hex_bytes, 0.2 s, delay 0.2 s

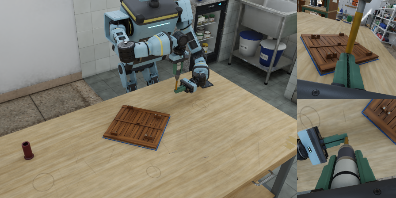R 196 873 1551, 1 100 -1, -82 0 -57, 31. L 203 1015 1554, -80 6 -60, -60 0 80, 2. Base. Camera 1143, 1 57 82, 100 -3 0

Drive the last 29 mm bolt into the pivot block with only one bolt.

80881C80B800800800FCB800800800800800800FFF800800800
